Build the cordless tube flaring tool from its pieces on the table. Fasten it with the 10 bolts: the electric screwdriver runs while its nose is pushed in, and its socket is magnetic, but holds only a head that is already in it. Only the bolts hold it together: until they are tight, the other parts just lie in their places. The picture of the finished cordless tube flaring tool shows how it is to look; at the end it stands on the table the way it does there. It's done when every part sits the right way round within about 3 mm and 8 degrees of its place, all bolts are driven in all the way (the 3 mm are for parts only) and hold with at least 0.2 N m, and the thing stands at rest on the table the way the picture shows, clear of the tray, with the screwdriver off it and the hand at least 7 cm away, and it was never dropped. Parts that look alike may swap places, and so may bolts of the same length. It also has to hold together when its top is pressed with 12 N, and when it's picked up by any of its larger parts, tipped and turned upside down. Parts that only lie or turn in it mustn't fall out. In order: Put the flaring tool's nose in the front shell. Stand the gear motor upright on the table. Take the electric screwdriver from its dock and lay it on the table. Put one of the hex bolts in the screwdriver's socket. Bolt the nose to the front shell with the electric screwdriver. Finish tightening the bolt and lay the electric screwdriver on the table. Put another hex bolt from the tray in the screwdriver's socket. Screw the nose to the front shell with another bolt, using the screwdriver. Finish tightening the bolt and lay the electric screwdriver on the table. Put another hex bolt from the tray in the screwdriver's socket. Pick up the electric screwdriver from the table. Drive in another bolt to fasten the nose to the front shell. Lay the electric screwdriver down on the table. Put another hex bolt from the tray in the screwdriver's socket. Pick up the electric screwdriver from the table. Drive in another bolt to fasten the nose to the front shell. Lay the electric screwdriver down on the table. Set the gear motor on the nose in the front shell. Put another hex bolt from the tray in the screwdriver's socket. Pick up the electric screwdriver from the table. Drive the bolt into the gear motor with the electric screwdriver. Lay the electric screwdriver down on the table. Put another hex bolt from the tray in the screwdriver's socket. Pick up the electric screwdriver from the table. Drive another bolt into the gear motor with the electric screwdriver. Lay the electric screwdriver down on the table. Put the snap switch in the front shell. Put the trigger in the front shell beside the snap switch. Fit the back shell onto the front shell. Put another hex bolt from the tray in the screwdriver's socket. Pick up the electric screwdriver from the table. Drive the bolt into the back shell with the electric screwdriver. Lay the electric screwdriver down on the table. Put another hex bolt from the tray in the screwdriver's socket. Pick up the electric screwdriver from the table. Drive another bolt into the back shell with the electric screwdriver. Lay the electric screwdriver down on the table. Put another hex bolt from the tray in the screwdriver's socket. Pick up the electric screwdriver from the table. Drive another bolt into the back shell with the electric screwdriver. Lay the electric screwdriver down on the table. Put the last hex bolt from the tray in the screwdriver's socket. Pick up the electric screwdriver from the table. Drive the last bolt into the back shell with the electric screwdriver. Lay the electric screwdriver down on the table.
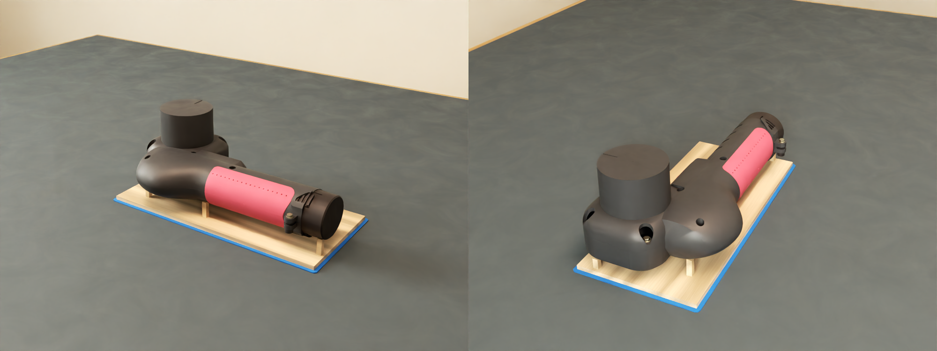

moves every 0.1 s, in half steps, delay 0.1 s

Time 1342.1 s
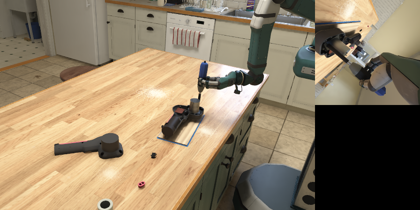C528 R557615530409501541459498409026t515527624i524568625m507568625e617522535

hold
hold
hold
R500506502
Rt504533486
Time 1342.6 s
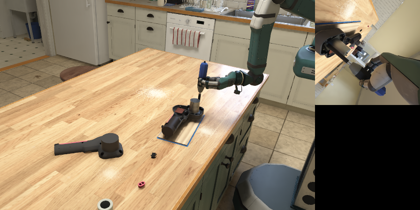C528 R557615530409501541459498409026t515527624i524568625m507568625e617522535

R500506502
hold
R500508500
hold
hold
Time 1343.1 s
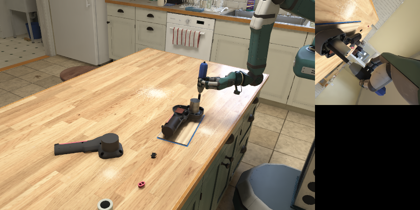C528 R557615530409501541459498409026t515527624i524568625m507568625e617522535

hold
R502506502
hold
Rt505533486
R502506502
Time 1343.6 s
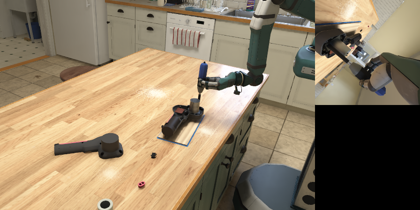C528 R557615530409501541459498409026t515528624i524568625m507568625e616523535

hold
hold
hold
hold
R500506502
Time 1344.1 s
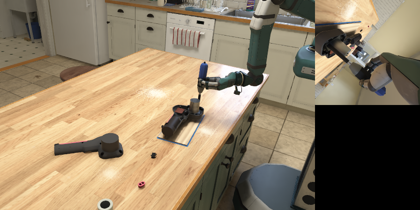C528 R557616530409501541459498409026t516528624i524568625m507568625e616523535

hold
hold
hold
hold
hold
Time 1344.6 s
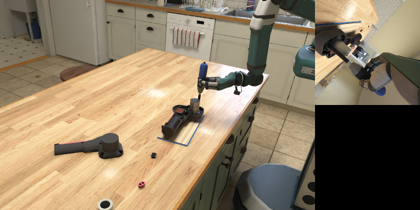C528 R557616530409501541459498409026t516528624i524568625m507568625e616523535

hold
hold
hold
hold
hold
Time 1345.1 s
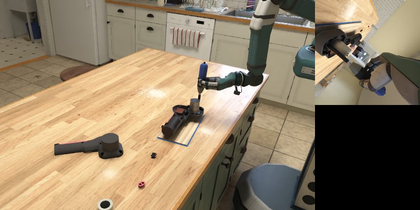C528 R557616530409501541459498409026t516528624i524568625m507568625e616523535

hold
hold
Rt505533486
Rm499487496
Ri497483495m499486495
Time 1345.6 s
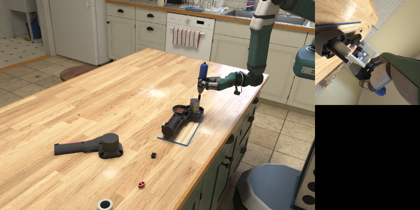C528 R557616530409501541459498409026t516527624i524568625m507568625e616523535

R500508502
R502510502
hold
R500508502
hold
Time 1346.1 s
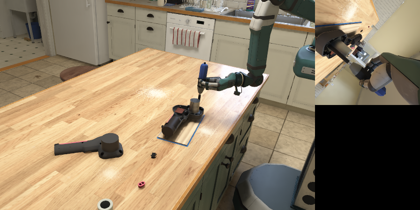C528 R557616530409501541459498409026t515527624i523568625m506568625e616524535

R500506500
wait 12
R500504500
R500498502
R502492502
R502492502
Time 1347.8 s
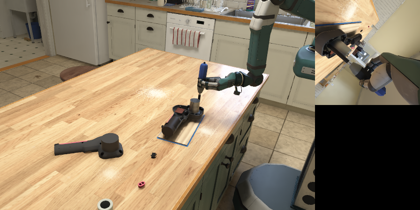C528 R557616530409501541459498409026t515527624i523568625m506568625e616523535

R500494500
Rm499485494
hold
hold
hold
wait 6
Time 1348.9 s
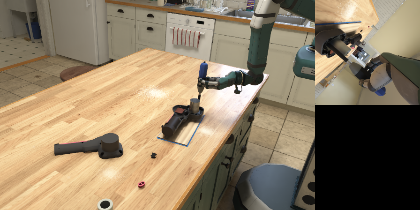C528 R557615530409502541459499409026t517527624i524568625m506568625e617522535

hold
Rt503533486
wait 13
R502490500t502533486
R502470502
R493450509498502498500
R475442528495508490500t503532487
R456450542488512477500
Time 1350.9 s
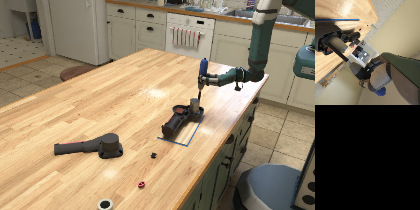C528 R557610531409502541458499409026t516528624i524569625m506568625e619516536

R442474547481514466500
R433496548476518458500
R433510554474520455500t502532487i498481494
R438514561472524457500
R446520567469526461500
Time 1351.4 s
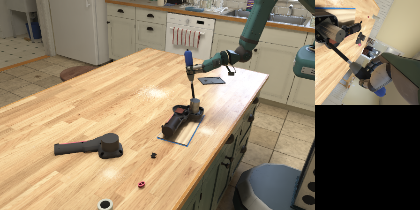C528 R541607545424540551444498417026t517528624i524569625m506568625e629501547

R451526574469530465500
R457532578469532467500t501532487
R465532581469534469500
R474532584468536473500
R482532585470538477500
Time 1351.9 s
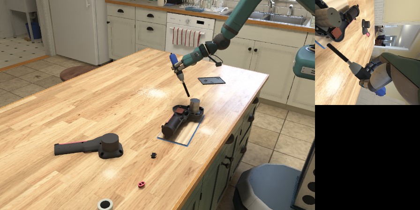C528 R531615563453571553424498435026t516528624i524569625m506568625e626503555

R493538582470540481500
R503540579469540483500
R515540580469542487500
R523538580469544489500
R529538577471546491500
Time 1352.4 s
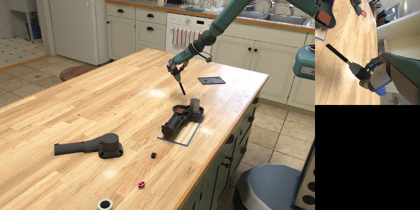C528 R531627583484590541406498466026t515528624i524568625m506568625e622511565

R534536569470546495500
R539538562470546497500
R544540552472546499500
R547542540472546501500
R545552532474542504500
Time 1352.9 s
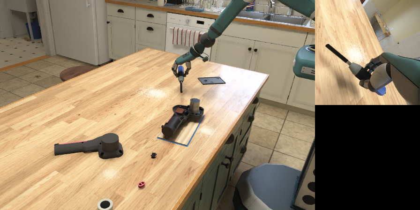C528 R542639600501599515401499512026t515528624i524568625m506569625e621517577

R534568529480536504500m500485494
R520572526486524503500
R504548518494512501500
R499522510
R499510506t504532487
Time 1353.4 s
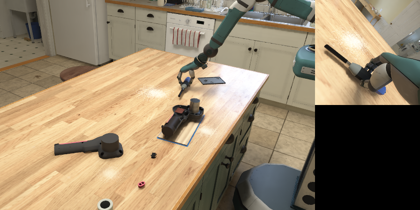C528 R547653605501600501406500534026t514528624i524568625m506569625e619525581

R500506504
hold
hold
hold
hold
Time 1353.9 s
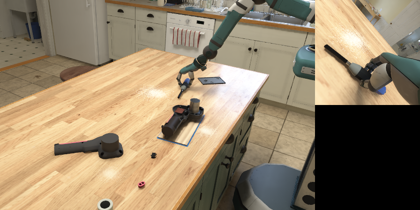C528 R547655606501600502406500534026t514528624i524568625m506569625e618527582

hold
R502500500t503525491i498486496m500488496
Rt501509498i499495499m500496499
Rt500499500i500501500m500501500
R500496500t500497500i500503500m500503500
Rt500496500i500505500m500505500
Rt501482499i500517499m500516499
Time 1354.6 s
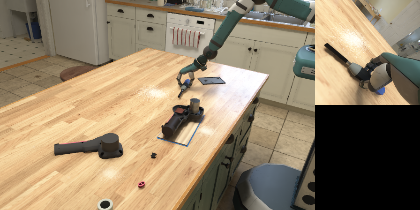C528 R547655606500600502406500534031t514525624i524571626m507571626e618527582

Rt501483500i500512500m500512500
Rt501489500m500507500
hold
Rt500501500
hold
hold
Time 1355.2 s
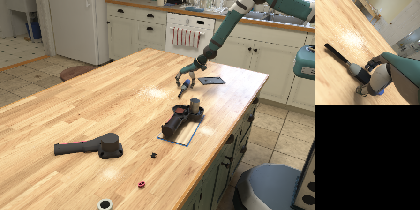C528 R547655606501600502406500534058t515510624i524584626m507583626e618527582

R500496500
R502474502
R502450502
R502446500
R502460500
R500480500
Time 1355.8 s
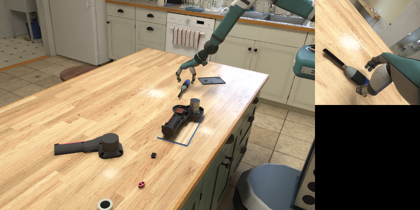C528 R548646606500600502406500534058t515510624i524584626m507583626e621520581

hold
hold
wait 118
R504490496
R513474489
R526454476
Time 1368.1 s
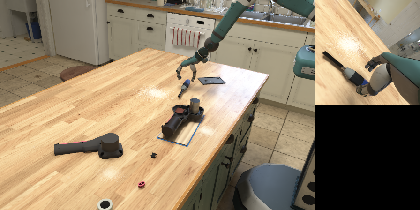C528 R548644606501600502406500534058t515510624i524584626m507583626e622518581

R544444460500496502500
R555438445500494502500
R560442437500494502500
R562446435500494502500
R564448437500492502500
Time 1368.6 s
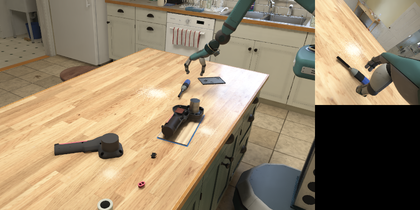C528 R559631595498600502405498531058t515510624i524584626m507583626e630503574

R564448439500494502500
R563446443498494502500
R561450447498494502500
R552464454500494502500
R542482462500494500500
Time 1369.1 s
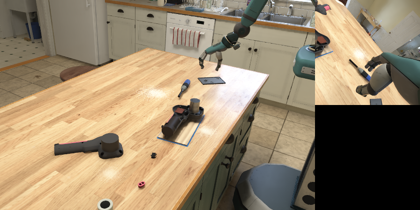C528 R577616579495600502403495525058t515510624i524584626m507583626e647485564

R531500471
R518508480498498500500
hold
R502502496
hold
